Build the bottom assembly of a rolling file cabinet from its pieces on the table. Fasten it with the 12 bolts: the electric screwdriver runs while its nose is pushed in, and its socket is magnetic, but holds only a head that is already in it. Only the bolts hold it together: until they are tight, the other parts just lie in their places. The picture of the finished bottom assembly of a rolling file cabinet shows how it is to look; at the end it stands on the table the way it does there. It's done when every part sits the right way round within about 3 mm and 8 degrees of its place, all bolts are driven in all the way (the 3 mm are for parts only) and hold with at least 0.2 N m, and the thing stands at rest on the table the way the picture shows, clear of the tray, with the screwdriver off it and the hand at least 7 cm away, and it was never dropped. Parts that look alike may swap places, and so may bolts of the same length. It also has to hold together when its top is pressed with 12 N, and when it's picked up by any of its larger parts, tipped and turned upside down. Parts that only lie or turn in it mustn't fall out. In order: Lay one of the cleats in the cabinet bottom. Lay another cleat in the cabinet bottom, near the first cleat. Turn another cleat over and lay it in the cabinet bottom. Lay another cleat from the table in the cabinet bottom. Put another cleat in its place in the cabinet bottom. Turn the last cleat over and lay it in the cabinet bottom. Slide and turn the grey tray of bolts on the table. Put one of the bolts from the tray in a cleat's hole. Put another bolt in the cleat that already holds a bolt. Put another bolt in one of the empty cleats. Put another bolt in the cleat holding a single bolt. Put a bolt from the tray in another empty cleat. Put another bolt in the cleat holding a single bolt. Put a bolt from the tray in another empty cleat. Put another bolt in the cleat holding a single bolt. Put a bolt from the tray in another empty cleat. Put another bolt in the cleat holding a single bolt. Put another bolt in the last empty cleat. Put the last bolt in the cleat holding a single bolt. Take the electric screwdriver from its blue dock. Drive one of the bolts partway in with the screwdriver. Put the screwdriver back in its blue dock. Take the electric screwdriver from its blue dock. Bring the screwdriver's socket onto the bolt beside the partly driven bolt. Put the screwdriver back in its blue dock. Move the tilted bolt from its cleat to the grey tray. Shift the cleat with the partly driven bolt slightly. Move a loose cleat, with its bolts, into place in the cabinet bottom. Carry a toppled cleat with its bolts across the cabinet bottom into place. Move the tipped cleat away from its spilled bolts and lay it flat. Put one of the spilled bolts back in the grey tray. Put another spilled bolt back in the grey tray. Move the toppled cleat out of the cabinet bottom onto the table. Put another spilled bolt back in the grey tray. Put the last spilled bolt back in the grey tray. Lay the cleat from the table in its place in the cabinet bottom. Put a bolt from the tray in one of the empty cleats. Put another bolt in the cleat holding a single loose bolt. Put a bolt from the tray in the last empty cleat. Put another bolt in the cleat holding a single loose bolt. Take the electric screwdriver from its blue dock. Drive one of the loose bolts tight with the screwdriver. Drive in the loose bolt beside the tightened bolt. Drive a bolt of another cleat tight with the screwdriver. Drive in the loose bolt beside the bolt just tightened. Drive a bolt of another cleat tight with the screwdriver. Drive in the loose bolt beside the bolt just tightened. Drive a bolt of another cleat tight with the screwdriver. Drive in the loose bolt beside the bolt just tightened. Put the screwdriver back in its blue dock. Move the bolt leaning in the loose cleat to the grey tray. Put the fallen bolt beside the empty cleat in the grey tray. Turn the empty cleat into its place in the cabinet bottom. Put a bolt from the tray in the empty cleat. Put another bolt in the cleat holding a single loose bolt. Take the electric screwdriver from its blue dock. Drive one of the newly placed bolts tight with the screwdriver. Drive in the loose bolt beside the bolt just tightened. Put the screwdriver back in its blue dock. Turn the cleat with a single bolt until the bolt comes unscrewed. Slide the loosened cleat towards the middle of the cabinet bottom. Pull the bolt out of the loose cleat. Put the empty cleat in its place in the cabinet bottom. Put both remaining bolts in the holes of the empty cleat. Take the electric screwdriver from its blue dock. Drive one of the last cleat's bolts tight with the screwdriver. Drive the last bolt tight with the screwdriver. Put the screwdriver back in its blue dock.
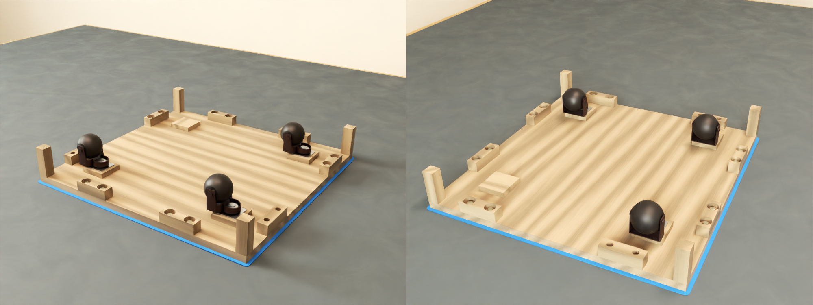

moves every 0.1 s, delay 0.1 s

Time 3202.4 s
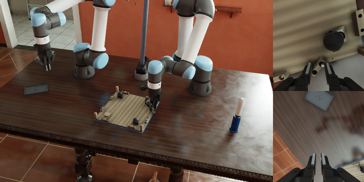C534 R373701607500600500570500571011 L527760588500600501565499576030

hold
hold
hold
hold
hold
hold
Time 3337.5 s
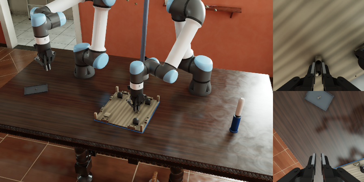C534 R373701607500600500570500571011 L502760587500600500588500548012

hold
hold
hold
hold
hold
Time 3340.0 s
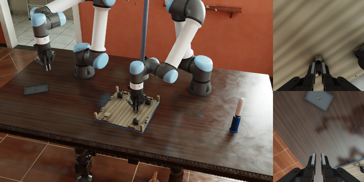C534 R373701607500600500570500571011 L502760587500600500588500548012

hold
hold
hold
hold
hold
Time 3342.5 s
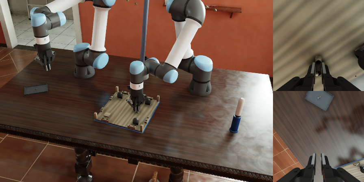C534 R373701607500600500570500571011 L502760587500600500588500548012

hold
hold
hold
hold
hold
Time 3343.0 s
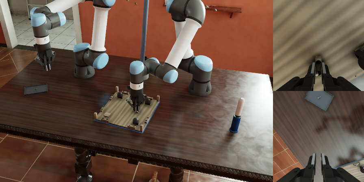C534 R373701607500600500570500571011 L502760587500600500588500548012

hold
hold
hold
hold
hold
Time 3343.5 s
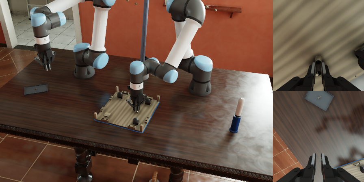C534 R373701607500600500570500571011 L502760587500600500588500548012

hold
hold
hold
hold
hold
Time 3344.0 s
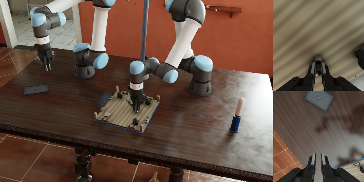C534 R373701607500600500570500571011 L502760587500600500588500548012

hold
hold
hold
hold
hold
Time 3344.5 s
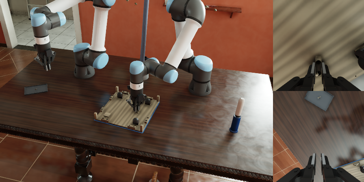C534 R373701607500600500570500571011 L502760587500600500588500548012

hold
hold
hold
L500500500500500500514
L500500500500500500508
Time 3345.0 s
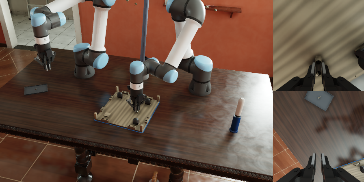C534 R373701607500600500570500571011 L502760587500600500588500548012

hold
hold
hold
hold
hold
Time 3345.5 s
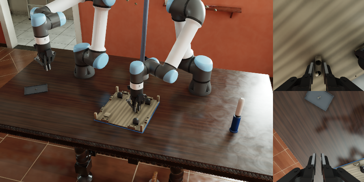C534 R373701607500600500570500571011 L502760587500600500588500548020

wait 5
L500499500
L500497500
L500495500
L500493500
L500492499
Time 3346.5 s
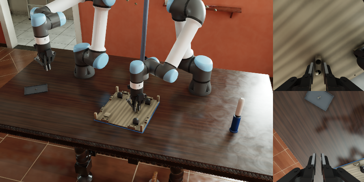C534 R373701607500600500570500571011 L502759587500600500588500548020

L500492498
L501493496
L502494494
L502496493
L501498495
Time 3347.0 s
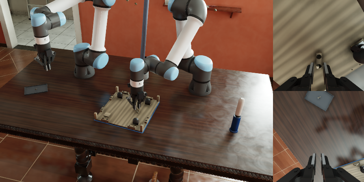C534 R373701607500600500570500571011 L502755584500600500588500548020

L500499498
hold
hold
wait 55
L501500500500500500493
L501502499
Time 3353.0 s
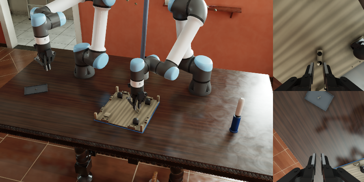C534 R373701607500600500570500571011 L502755584500600500588500548020

L501505498
L501506499
L500504500
hold
hold
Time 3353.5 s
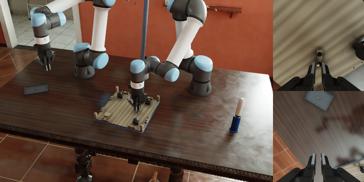C534 R373701607500600500570500571011 L503757583500600500588500548013

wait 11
L500502499
L500504499
L500505500
L500505500
L500504500
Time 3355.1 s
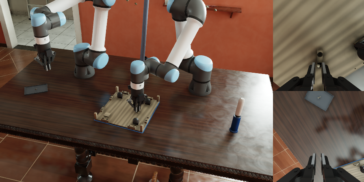C534 R373701607500600500570500571011 L503758583500600500588500548013

hold
L500500500
hold
hold
hold
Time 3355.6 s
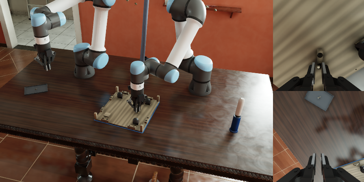C534 R373701607500600500570500571011 L503758583500600500588500548013

hold
hold
hold
hold
hold
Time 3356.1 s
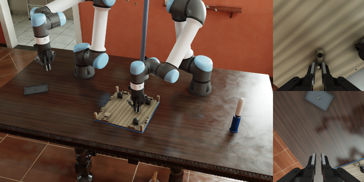C534 R373701607500600500570500571011 L503758583500600500588500548013

hold
L500499500500500500487
hold
hold
hold
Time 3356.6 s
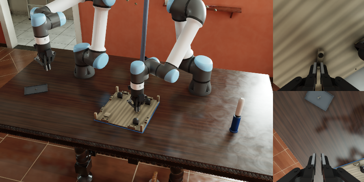C534 R373701607500600500570500571011 L503758583500600500588500548006

hold
hold
hold
hold
hold
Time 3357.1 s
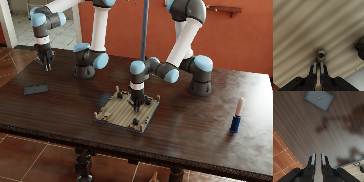C534 R373701607500600500570500571011 L503758583500600500588500548006

hold
hold
hold
hold
hold
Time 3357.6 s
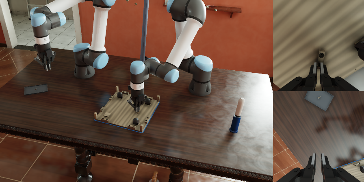C534 R373701607500600500570500571011 L503758583500600500588500548005

hold
hold
hold
hold
hold
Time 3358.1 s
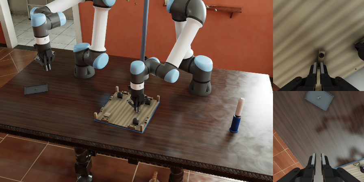C534 R373701607500600500570500571011 L503758583500600500588500548005

hold
hold
hold
hold
hold
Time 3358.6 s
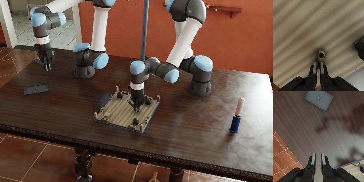C534 R373701607500600500570500571011 L503758583500600500588500548006

hold
hold
hold
hold
hold
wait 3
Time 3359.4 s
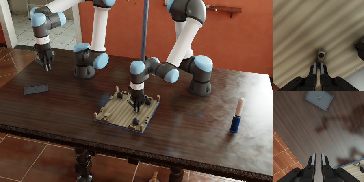C534 R373701607500600500570500571011 L503758583500600500588500548006

hold
hold
hold
hold
hold
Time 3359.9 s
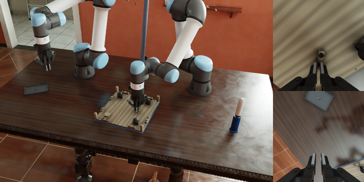C534 R373701607500600500570500571011 L503758583500600500588500548006

hold
hold
hold
hold
L500500500
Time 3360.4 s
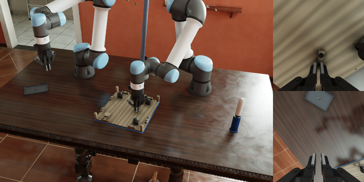C534 R373701607500600500570500571011 L503758583500600500588500548006

hold
hold
L500499500
hold
hold
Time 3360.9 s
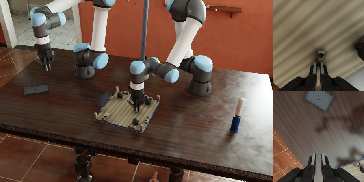C534 R373701607500600500570500571011 L503758583500600500588500548006

hold
L500499500
hold
L500499499
hold
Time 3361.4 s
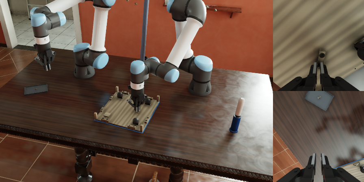C534 R373701607500600500570500571011 L503758583500600500588500548006

hold
hold
hold
hold
hold
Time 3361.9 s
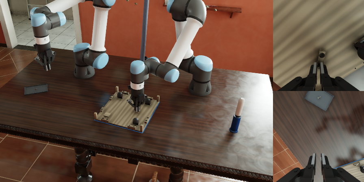C534 R373701607500600500570500571011 L503758583500600500588500548006

hold
hold
hold
hold
hold
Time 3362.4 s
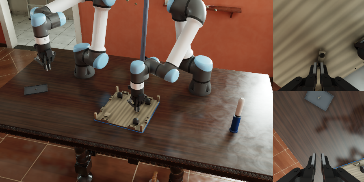C534 R373701607500600500570500571011 L503758583500600500588500548006

hold
hold
hold
hold
hold
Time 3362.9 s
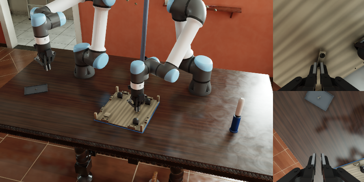C534 R373701607500600500570500571011 L503758583500600500588500548006

hold
hold
hold
hold
hold
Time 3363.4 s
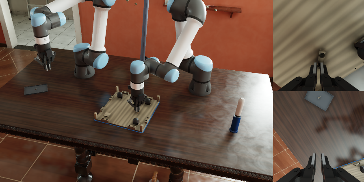C534 R373701607500600500570500571011 L503758583500600500588500548006

hold
hold
hold
hold
hold
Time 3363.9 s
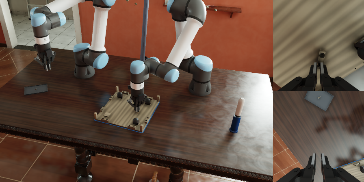C534 R373701607500600500570500571011 L503758583500600500588500548006

hold
hold
hold
hold
hold
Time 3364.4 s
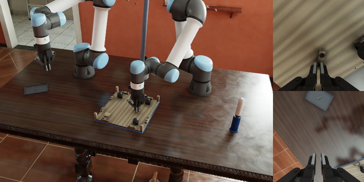C534 R373701607500600500570500571011 L503758583500600500588500548006

hold
hold
hold
hold
hold
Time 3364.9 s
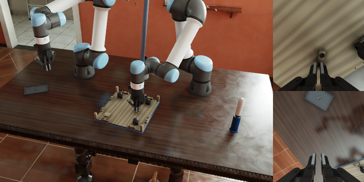C534 R373701607500600500570500571011 L503758583500600500588500548006

hold
hold
hold
hold
hold
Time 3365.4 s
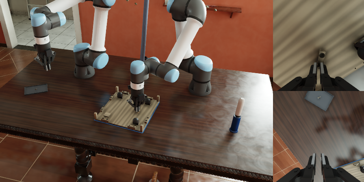C534 R373701607500600500570500571011 L503758583500600500588500548006

hold
hold
hold
hold
hold
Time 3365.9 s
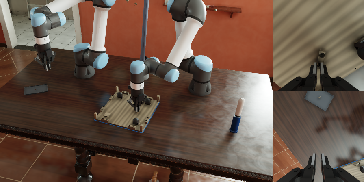C534 R373701607500600500570500571011 L503758583500600500588500548006

hold
hold
hold
hold
hold
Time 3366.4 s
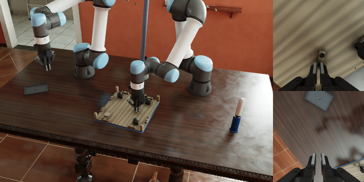C534 R373701607500600500570500571011 L503758583500600500588500548006

hold
hold
hold
hold
hold
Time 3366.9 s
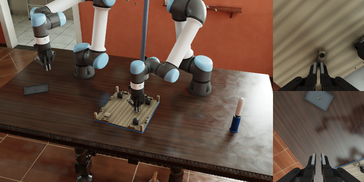C534 R373701607500600500570500571011 L503758583500600500588500548006

hold
hold
hold
hold
hold
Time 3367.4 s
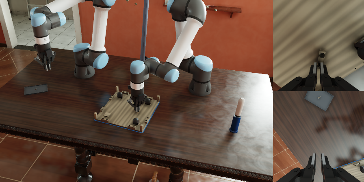C534 R373701607500600500570500571011 L503758583500600500588500548006

hold
hold
hold
hold
hold
